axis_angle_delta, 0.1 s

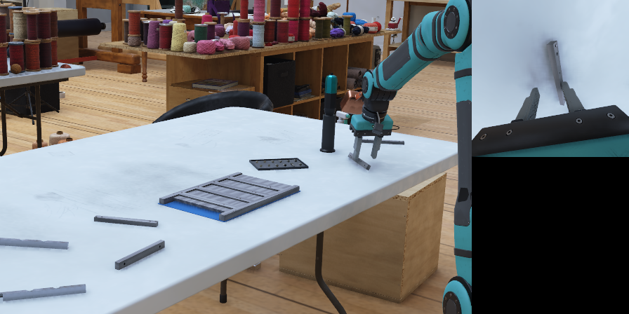R 575 -506 28, 22 -20 -95, 68 74 0, 45. Base. Camera -322 1526 572, 54 -81 -25, -83 -56 2

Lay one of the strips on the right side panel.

position: -0.4 -0.3 0.2; rotation: -0.68 0.73 0.07 0.1
base: 0.0 0.0 0.0
